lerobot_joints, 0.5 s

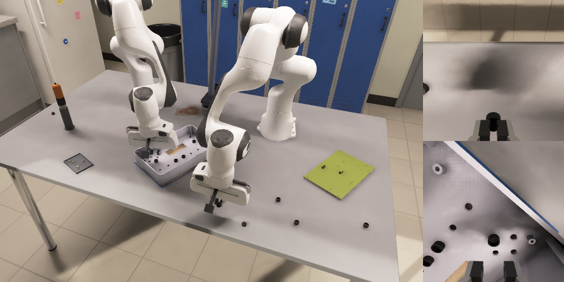R joints 24 23 10 134 -4 25 25, 470 -63 62, -6 1 -100, 22 -98 -2, 21. L joints 4 31 4 120 0 29 7, 629 279 57, -2 -3 -100, 0 -100 3, 7. Camera 1345 540 880, -75 -30 -59, -37 93 -1
{"right_j1.pos": 24.5, "right_j2.pos": 23.3, "right_j3.pos": 10.2, "right_j4.pos": 133.9, "right_j5.pos": -4.1, "right_j6.pos": 25.3, "right_j7.pos": 25.0, "right_grip.pos": 27, "left_j1.pos": 4.1, "left_j2.pos": 31.0, "left_j3.pos": 3.6, "left_j4.pos": 120.4, "left_j5.pos": 0.3, "left_j6.pos": 29.5, "left_j7.pos": 7.0, "left_grip.pos": 9}

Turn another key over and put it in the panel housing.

{"right_j1.pos": 9.7, "right_j2.pos": 16.2, "right_j3.pos": 21.8, "right_j4.pos": 131.3, "right_j5.pos": 20.7, "right_j6.pos": 46.1, "right_j7.pos": 6.4, "right_grip.pos": 31, "left_j1.pos": -8.9, "left_j2.pos": 20.6, "left_j3.pos": 17.5, "left_j4.pos": 124.8, "left_j5.pos": 22.4, "left_j6.pos": 46.0, "left_j7.pos": -9.4, "left_grip.pos": 0}
